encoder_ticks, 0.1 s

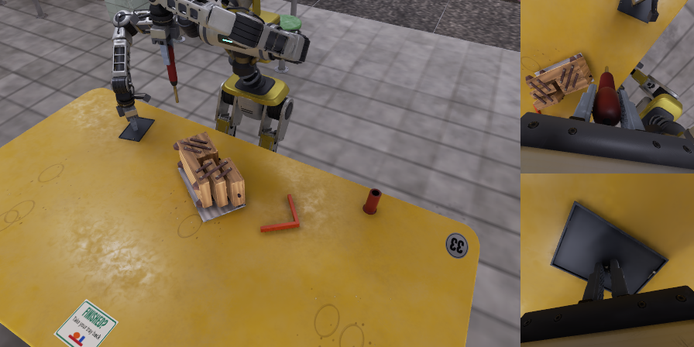R joints 56 79 -86 110 -107 65 -112, 339 -379 15, 0 0 -100, 55 84 0, 11. L joints 121 -7 -81 78 -61 98 20, 321 -119 398, 2 -2 -100, -94 -34 -1, 34. Torso joints 399. Base. Camera 1148 668 1008, -60 -32 -73, -47 88 0
2685,2946,1073,3298,832,2788,769,11,3428,1973,1122,2938,1355,3168,2271,34,399,0,0,2048

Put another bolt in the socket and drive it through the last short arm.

2687,2938,1076,3276,840,2788,753,11,3430,1964,1124,2936,1357,3165,2278,0,399,0,0,2048
